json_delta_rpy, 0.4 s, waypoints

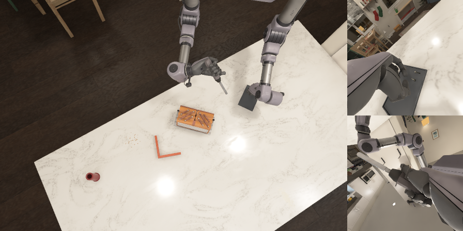R 370 -43 421, 55 70 46, -79 62 1, 0, tips 65 96 78, 20 33 76, 5 29 63, -10 28 59, -27 39 71. L 255 219 26, 0 0 -100, 85 53 0, 1, tips 16 -35 108, 22 -58 110, 5 -44 74, -11 -40 66, -27 -38 59. Base. Camera 864 -172 1358, -28 -5 -96, -16 99 0

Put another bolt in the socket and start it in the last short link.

{"right": {"position": {"x": 0.3, "y": 0.1, "z": 0.5}, "rotation": {"roll": -0.1, "pitch": 0.1, "yaw": 0.0}, "thumb": {"thumb_x": 0.0, "thumb_y": -1.0, "thumb_z": 1.9}, "index": {"index_x": 0.0, "index_y": 0.1, "index_z": -5.8}, "middle": {"middle_x": 0.0, "middle_y": 1.8, "middle_z": -4.2}, "ring": {"ring_x": 0.0, "ring_y": 1.5, "ring_z": -3.7}, "little": {"little_x": 0.0, "little_y": 0.1, "little_z": -2.0}}, "left": {"position": {"x": -5.1, "y": 8.1, "z": -15.9}, "rotation": {"roll": 0.0, "pitch": 0.0, "yaw": 0.5}, "thumb": {"thumb_x": 0.2, "thumb_y": -0.5, "thumb_z": 0.0}, "index": {"index_x": -0.2, "index_y": -0.1, "index_z": 0.1}, "middle": {"middle_x": 0.0, "middle_y": 0.0, "middle_z": -0.4}, "ring": {"ring_x": -0.2, "ring_y": 0.1, "ring_z": -0.4}, "little": {"little_x": -0.3, "little_y": 0.0, "little_z": -0.8}}, "base": {"forward": 0.0, "left": -0.2, "turn_left": 0.0}}
